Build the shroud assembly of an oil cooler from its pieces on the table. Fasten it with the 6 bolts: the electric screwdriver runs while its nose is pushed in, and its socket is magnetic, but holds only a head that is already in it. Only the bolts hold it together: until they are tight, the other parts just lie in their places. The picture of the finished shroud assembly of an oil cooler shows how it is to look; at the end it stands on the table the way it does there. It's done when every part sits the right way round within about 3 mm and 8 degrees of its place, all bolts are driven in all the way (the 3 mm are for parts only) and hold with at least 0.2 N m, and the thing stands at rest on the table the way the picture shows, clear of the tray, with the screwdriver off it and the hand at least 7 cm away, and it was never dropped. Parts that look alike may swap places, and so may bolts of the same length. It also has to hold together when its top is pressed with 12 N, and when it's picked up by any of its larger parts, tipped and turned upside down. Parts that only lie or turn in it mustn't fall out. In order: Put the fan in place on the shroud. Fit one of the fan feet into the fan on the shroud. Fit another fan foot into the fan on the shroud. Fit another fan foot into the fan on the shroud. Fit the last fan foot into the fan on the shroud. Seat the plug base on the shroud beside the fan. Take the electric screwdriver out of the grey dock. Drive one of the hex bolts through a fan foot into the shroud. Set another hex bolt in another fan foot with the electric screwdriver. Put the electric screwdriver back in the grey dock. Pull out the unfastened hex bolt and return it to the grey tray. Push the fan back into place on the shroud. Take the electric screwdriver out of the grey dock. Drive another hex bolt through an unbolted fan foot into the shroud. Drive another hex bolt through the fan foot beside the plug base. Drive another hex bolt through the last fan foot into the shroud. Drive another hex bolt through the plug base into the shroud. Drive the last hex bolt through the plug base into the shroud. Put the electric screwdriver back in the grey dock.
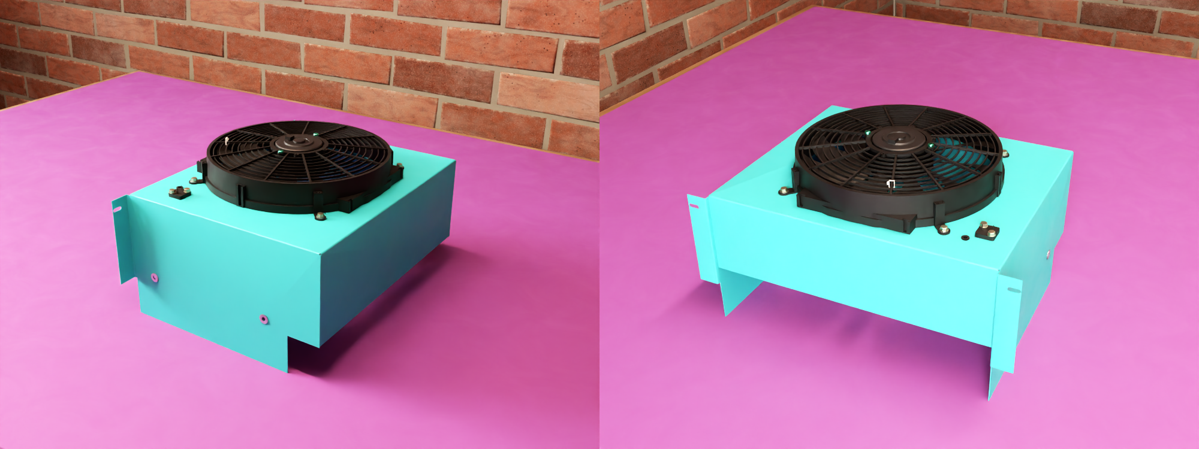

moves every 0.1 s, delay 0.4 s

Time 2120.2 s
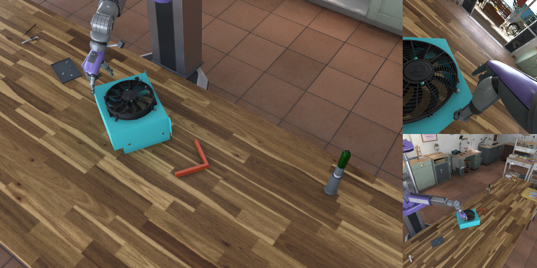C550 R400787553511599505445510417065t515490622i516604618m507536587r491532578l482532570e410734601

Rt500510500i501481486
R500499501500500500500t500510500i502487488
Rt500510496i502490494
Rt500511489i501490498
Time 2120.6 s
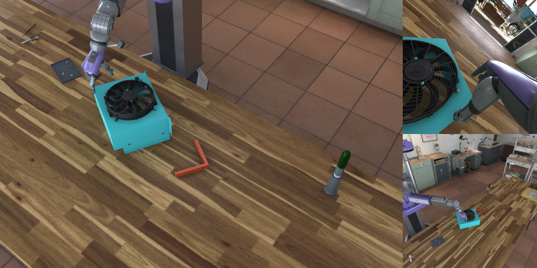C550 R400787553511599505445510417054t515494622i515589617m507536587r491532578l482532570e410734601

Rt500510486i501490499
Rt501510488i501495499
Rt502510493i501495500
Rt502510496i501495500
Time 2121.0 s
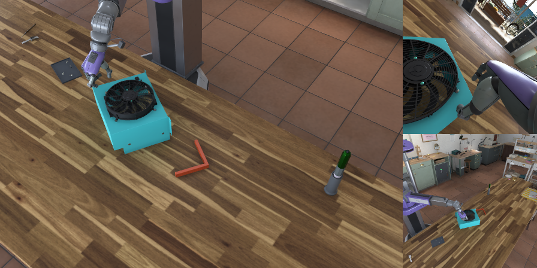C550 R400787553511599505445510417032t515508618i517573606m507536587r491532578l482532570e410734601

Rt501510498i500496500
Rt501511499
Rt500503500i500498499
Rt500500499i501496498m500499498r500499498l501500499
